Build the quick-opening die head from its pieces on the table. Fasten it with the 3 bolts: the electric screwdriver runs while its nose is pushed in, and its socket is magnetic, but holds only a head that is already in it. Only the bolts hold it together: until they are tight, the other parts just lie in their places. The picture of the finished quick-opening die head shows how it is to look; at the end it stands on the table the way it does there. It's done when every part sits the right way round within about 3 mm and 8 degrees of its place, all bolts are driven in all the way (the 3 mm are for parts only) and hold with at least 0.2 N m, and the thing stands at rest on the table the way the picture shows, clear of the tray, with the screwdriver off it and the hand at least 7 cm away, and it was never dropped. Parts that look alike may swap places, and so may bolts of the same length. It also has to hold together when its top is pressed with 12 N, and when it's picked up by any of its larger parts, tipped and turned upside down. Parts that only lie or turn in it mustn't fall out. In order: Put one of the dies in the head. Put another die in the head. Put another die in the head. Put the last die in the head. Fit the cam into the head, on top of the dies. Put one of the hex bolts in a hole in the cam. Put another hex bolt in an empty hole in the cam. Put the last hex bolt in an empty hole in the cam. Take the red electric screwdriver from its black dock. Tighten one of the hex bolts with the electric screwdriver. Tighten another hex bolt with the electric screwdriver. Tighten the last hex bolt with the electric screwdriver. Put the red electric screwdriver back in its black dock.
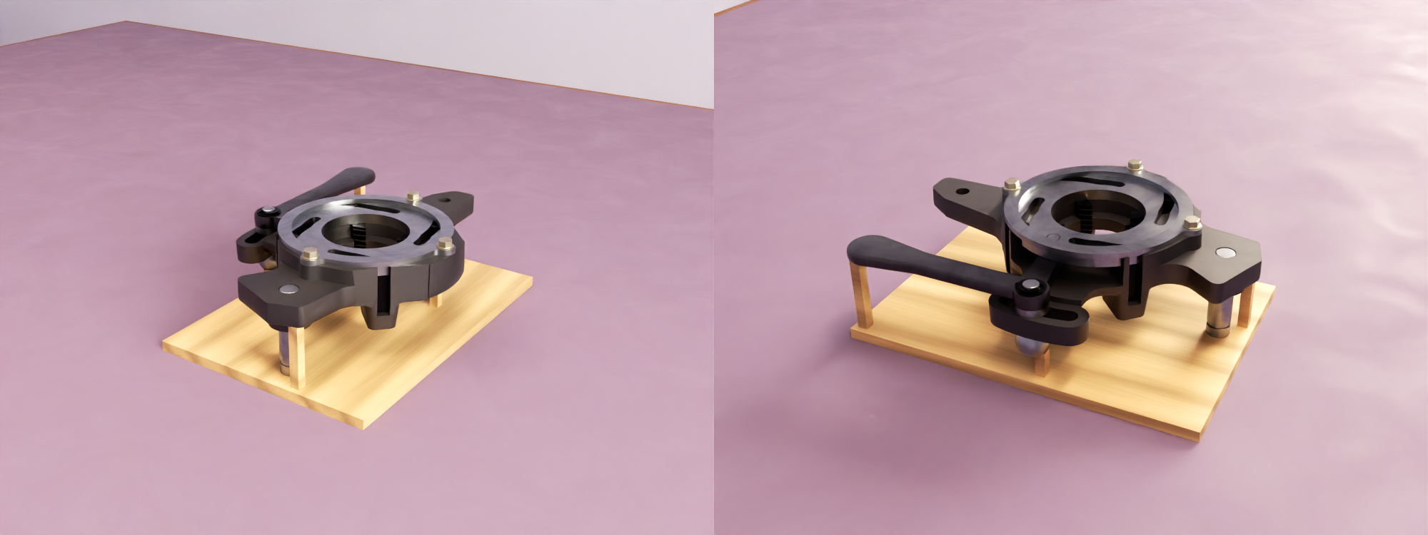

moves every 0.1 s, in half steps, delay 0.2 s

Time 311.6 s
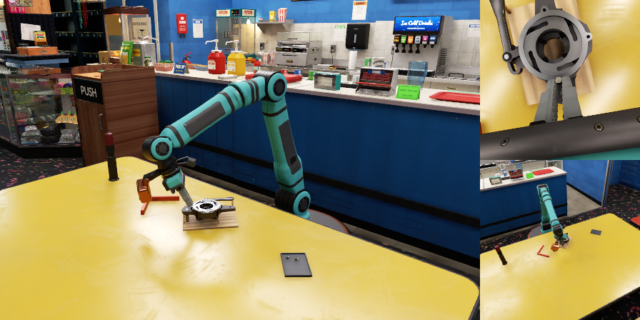C519 R456649556544590505513499401008

R502504501
hold
hold
hold
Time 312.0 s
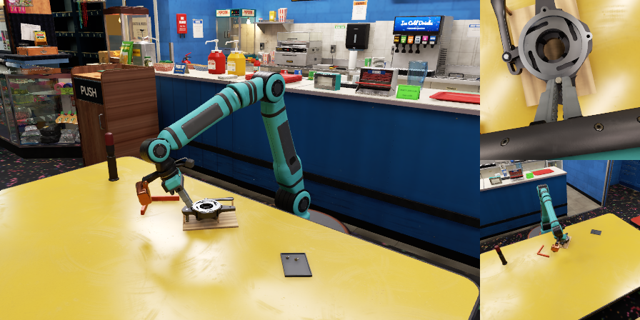C519 R456650556546588505513499401008

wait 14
R502498501500500500515
R502498501500500500506
hold
hold
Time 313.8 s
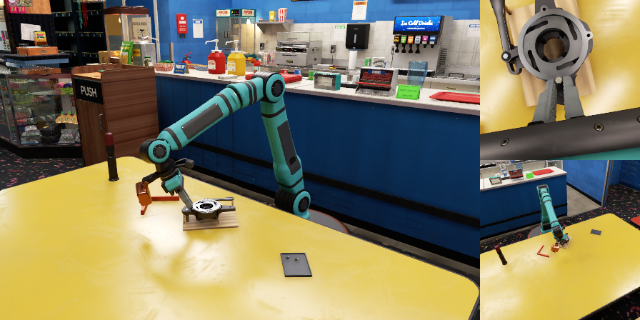C519 R456650556547588505513499401022

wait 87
R504494502
R504478500
R507460499499496502500
R516446492498484506500
R529444482496468509500
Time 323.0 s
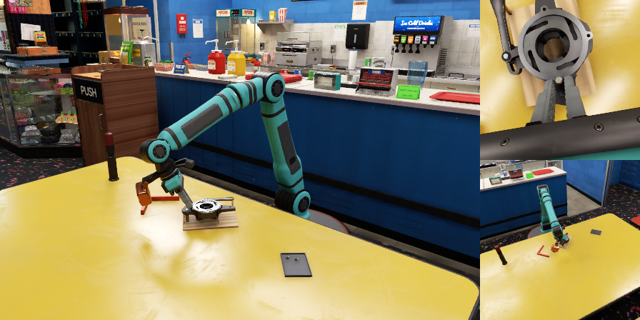C519 R456650556547588505513499401014

R548456468493442517500
R564470455490420524503
R578480448487404527500
R584486444482398527496
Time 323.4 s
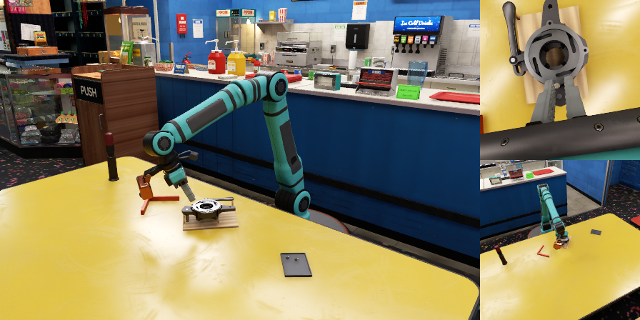C519 R459643553542590510526498403014

R586488445477396525500
R585488442474394522500
R587490443469394517500
R587492441468394515500
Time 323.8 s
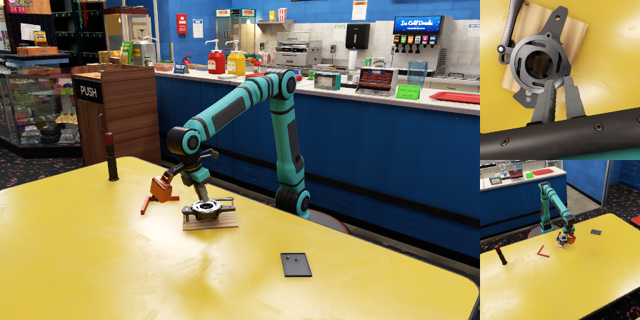C519 R471640545520596519571499429013

R588494444466394510500
R588496444464394504500
R588500445464394498500
R586506445464396494500
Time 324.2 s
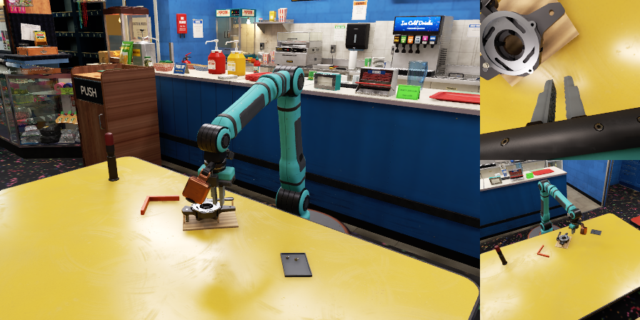C519 R484639536503600509598499479013

R585510442466396488500
R585514440468396484500
R586516438470394479500
R586520438473394476500
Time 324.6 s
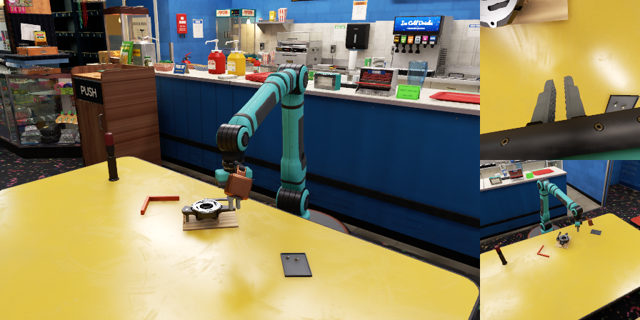C519 R497640527503600492594500535013

R585524440477394471500
R585528442481396468500
R585532442487396464500
R585534442489394463500
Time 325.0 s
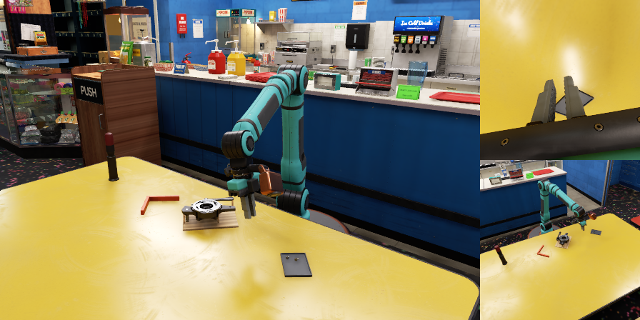C519 R510643517520597485561500580013

R585536442496394462500
R585536442501394461500
R587536441507394462500
R587536441511396463500
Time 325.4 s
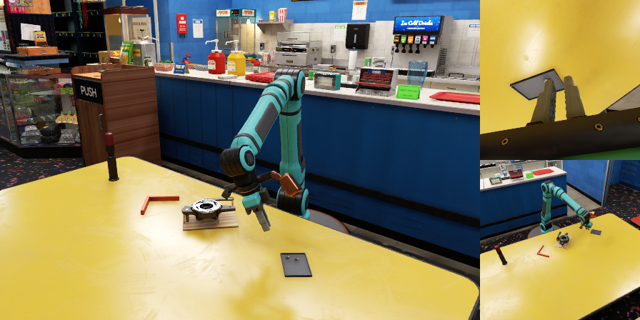C519 R522648508541591496509500600013

R581536445514402467500
R570538451515414474500
R549540466512436481500
R530538480509460489500
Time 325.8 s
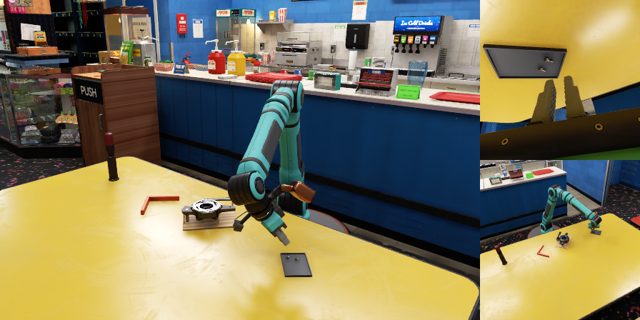C519 R535654499551582526454500589013

R514528493
hold
hold
hold
